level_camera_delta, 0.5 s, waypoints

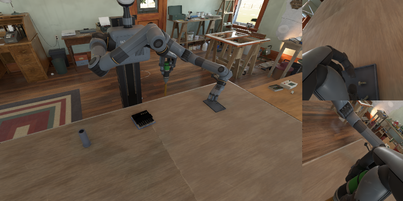R 82 368 768, 0 100 1, 71 -1 70, 26, tips 17 17 124, 24 58 125, 6 60 124, -14 43 56. L 457 699 915, -1 100 0, 65 0 76, 2, tips 17 -34 107, 25 -61 109, 6 -44 75, -13 -41 67. Base. Camera 722, -1 60 80, 100 2 0

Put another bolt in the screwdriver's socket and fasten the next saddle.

R500499500500500500485t502529492i500488495m500483491r500500500 L492508506500501500499t500499500i500500500m500500498r500500498 B500500500
